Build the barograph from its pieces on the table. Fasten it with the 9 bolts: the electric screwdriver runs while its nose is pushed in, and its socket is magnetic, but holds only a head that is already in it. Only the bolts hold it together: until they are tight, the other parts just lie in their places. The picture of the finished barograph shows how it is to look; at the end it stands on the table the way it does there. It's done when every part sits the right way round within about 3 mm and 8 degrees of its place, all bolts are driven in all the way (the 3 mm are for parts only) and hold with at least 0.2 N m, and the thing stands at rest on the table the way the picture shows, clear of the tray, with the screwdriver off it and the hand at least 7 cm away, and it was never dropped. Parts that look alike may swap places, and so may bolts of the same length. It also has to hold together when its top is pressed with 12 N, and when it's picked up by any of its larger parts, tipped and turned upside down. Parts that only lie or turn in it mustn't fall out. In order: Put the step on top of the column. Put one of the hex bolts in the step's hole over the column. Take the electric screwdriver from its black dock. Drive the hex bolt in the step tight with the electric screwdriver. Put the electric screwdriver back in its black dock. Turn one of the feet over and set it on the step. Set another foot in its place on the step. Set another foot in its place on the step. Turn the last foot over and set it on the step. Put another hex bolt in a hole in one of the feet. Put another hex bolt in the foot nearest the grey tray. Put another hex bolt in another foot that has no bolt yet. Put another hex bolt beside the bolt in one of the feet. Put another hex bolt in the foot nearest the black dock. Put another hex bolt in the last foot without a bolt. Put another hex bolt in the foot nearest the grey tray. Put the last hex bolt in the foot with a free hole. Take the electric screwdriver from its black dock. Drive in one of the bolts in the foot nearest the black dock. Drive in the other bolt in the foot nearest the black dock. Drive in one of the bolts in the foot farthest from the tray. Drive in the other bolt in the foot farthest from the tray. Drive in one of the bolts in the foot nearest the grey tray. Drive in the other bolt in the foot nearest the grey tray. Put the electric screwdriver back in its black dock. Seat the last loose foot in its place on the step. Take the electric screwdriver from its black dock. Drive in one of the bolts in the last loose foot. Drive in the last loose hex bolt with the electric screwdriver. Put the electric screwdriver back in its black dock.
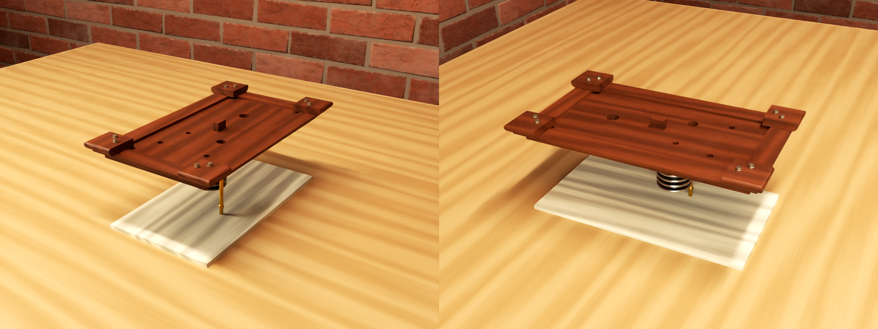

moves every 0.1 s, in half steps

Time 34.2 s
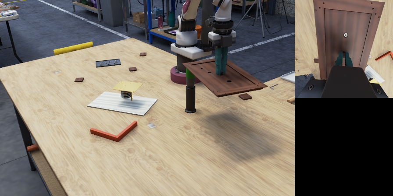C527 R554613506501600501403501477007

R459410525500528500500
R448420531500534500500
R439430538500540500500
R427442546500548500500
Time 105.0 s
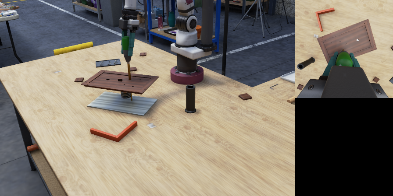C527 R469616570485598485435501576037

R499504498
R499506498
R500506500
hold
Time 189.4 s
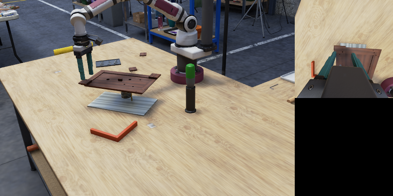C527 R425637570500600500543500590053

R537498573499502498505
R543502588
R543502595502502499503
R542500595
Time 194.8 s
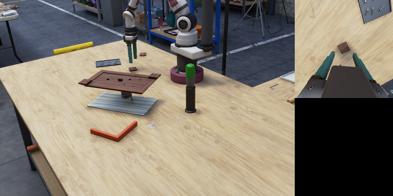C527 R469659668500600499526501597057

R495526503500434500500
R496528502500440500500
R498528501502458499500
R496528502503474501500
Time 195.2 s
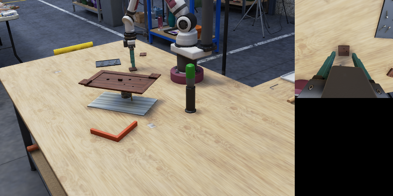C527 R468665669501600499484501599055

R498524501501488502500
R500522500500498500503
R500518500500500500500
R500516500
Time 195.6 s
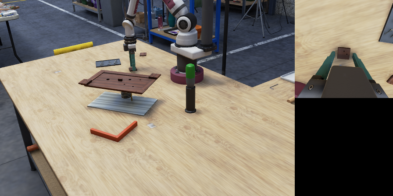C527 R467670669501600500478501598058

R500508500500500500496
R500502500500502500460
R500500500500500500460
R500500500500500500460
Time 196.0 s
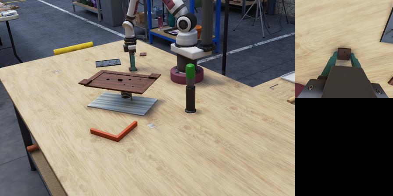C527 R467671669501600500478501598041

R500500500500500500490
R500500500500500500490
R500500500500500500490
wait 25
R502490499
R502478499
R497468495500494500500
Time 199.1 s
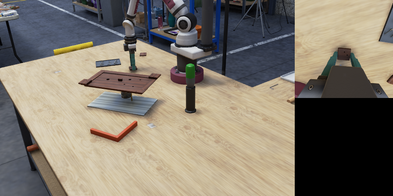C527 R468670669500600500478500598041

R491460487500484500500
R478450471500466500500
R467442452500446500500
R459438442497434499500
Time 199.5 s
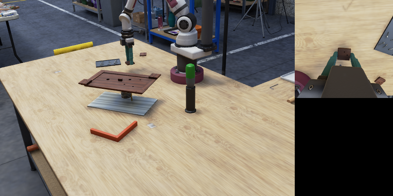C527 R463658663500600501455499589041

R458436439497430499500
R464438433498428501500
R470442428498428501500
R475452423497428499500
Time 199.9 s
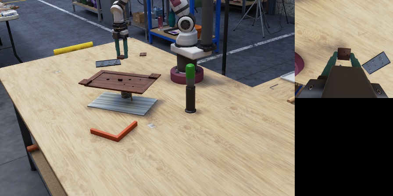C527 R455645648500600501416500554041

R478460421497428499500
R478468421497426499500
R475474425497426499500
R474484426497428499500
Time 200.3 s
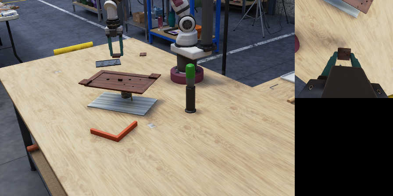C527 R450637632501600501400501501041

R473494424498428501500
R472498422498426501500
R472500422496428500500
R471500425496428500500
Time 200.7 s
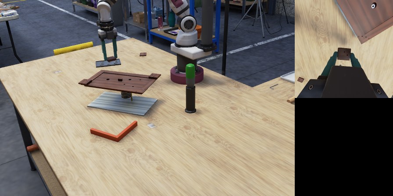C527 R444636615501600501414501450041

R469500426498428501500
R472500431498432501500
R474502439498438501500
R479512455498456501500
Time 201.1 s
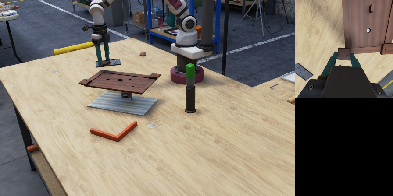C527 R438636601501600501449501414041

R487524475498476501500
R495520489498490501500
hold
R499502498
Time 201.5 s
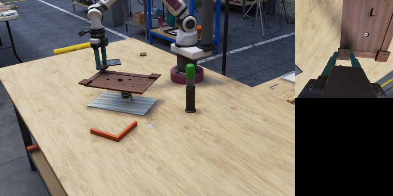C527 R436639597500600501459501409041

hold
hold
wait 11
R499506503
R499512503
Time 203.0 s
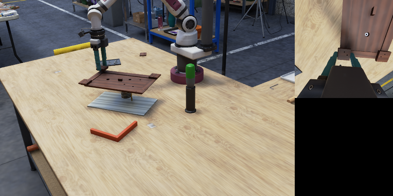C527 R436640598500600501459501409041

R499514503
R500512504499498503500
R499510503
R499508498500500500500
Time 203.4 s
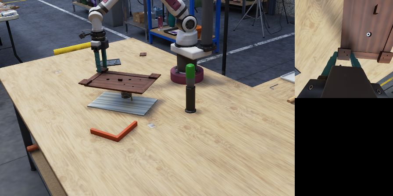C527 R436642598499600500460500409041

hold
hold
hold
hold
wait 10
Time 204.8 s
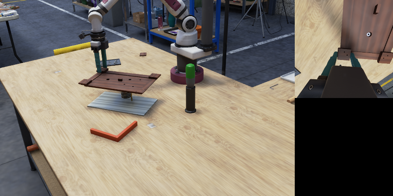C527 R436643598500600500459500409041

R500506500500500500515
R500506500500500500509
hold
hold
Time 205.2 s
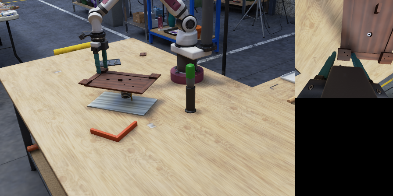C527 R436644598500600500459500409050

hold
hold
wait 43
R500498500
R500492500
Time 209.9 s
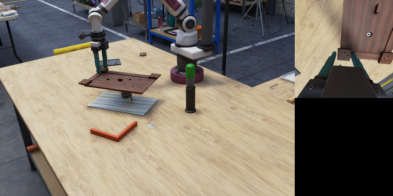C527 R436643598500600500459500409050

R500484500
R500480500
R500480500
R497480513500510500500
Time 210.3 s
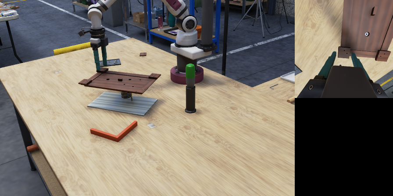C527 R436639598499600500459500409050

R495484530500522500505
R490496556500540500500
R487508581500558500504
R486512592500570500500
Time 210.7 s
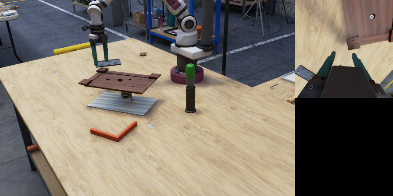C527 R434638612500600500430499429054

R484512598500574500500
R487514598502574499500
R489514598502574499503
R493514598503574501500
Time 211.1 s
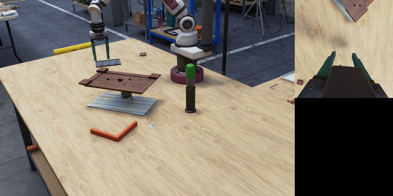C527 R431641634500600499403500477054

R499514599503574501505
R506514600502574499500
R510516603502574499507
R515516600502574499500
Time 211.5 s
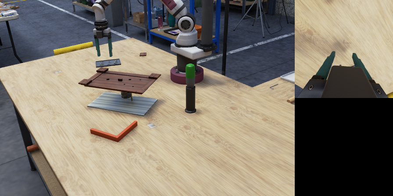C527 R433644653500600499403501526057

R521514599503574501500
R526514596503574501500
R533516596502574499500
R535516592502574499500
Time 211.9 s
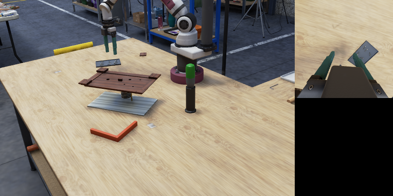C527 R440648676500600499437501578061

R536514589502574499500
R542510587502574499500
R548508586502574499500
R552510586502574499500
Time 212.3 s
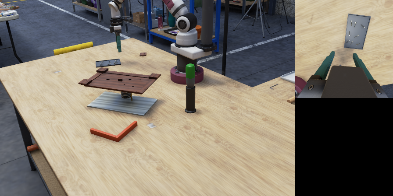C527 R449650695499600499488501599061

R556512584502574499500
R562512583502574499500
R570510581501574497500
R576510574501574497500
